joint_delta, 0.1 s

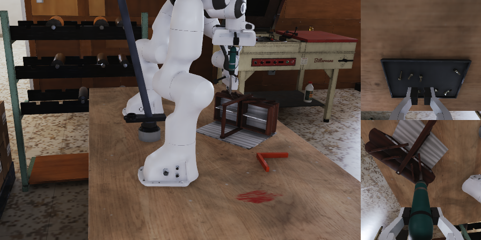R joints 29 4 24 108 -2 68 -21, 410 99 369, 0 0 -100, -97 25 0, 30. L joints -24 33 1 121 -2 26 -21, 587 580 39, -1 0 -100, 0 100 0, 10. Camera -231 -1581 674, 22 91 -34, 98 -22 3

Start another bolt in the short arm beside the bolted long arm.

R502506501482496512505470 L499513501495501488499501
